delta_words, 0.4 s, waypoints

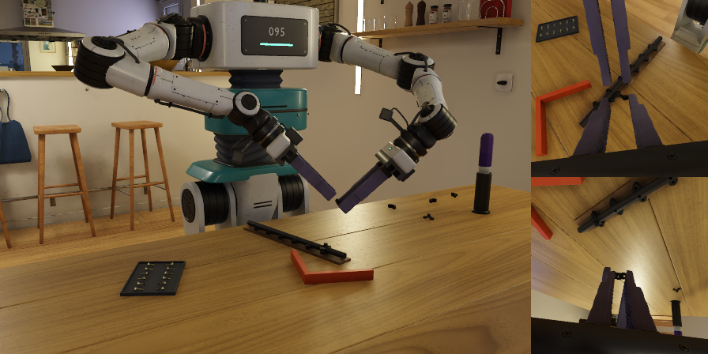R 137 251 1047, 71 70 -5, 5 1 100, 16. L 173 277 1043, -72 70 5, 7 1 100, 29. Base. Camera 379, 0 20 98, 100 0 0

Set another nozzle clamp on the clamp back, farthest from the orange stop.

R right 12 down 11 near 2 tipright 1 L close 28 B500500500
